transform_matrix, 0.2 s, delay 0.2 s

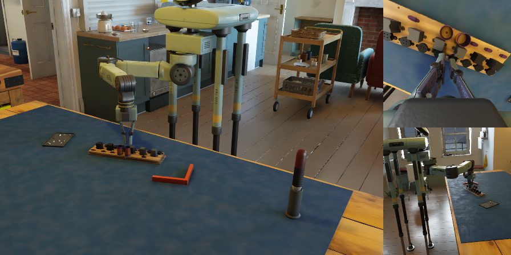R 622 -11 59, 1 1 -100, 62 -79 0, 8. Base. Camera 1723 986 707, -79 -49 -37, -53 85 2
matrix: 0.785 0.619 0.013 0.622 0.619 -0.786 0.014 -0.011 0.019 -0.003 -1.000 0.059; gripper: 0.008
base: 0.000 0.000 0.000

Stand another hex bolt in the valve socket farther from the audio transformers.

matrix: 0.843 0.538 0.017 0.631 0.538 -0.843 0.012 -0.050 0.021 -0.001 -1.000 0.095; gripper: 0.011
